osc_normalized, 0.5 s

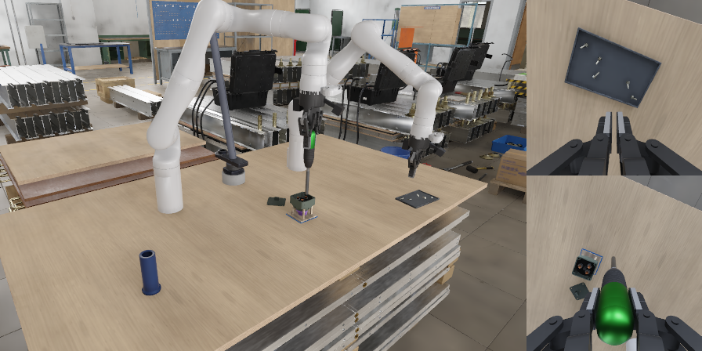R 486 -60 319, 1 0 -100, 34 -94 1, 33. L 564 450 114, -3 -1 -100, 26 -97 1, 5. Camera 1219 -855 645, -71 59 -38, 64 77 1

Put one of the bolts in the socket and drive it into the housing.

[0.000, 0.001, 0.000, -0.007, 0.011, 0.000, 0.46, 0.071, -0.137, -0.325, -0.088, 0.279, 0.181, 0.83]
